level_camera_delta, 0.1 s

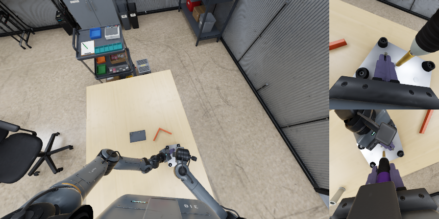R 97 864 -16, -1 100 0, 7 0 100, 29. L 71 994 15, 68 63 38, 49 0 -87, 3. Base. Camera 1056, 0 93 36, 100 0 0

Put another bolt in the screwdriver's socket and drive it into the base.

R501504498500500499471 L499503499500500501497 B500500500
